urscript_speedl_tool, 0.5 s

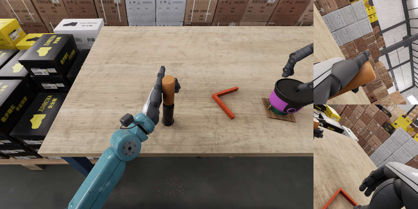R 346 248 291, -9 98 19, -41 -21 89, 29, tips 15 25 124, 24 69 125, 6 69 125. L 78 298 312, 93 -34 16, 14 -8 -99, 0, tips 66 -96 79, 22 -61 98, 5 -58 93. Base. Head 0 50. Camera 500, 0 77 64, 100 0 0

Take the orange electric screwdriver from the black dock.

speedl(in_tool([0.000, 0.000, 0.000, 0.00, 0.00, 0.00]), a=5) # right
rq_move(177) # right
set_thumb([0.000, 0.000, 0.000]) # right
set_index([0.000, 0.000, 0.000]) # right
set_middle([0.000, 0.000, 0.000]) # right
speedl(in_tool([0.000, -0.005, 0.003, 0.00, 0.00, 0.00]), a=5) # left
rq_move(255) # left
set_thumb([0.000, 0.000, 0.000]) # left
set_index([0.000, 0.008, -0.003]) # left
set_middle([0.001, 0.005, -0.002]) # left
set_base([0.000, 0.000, 0.000])
set_head([0.00, 0.00])
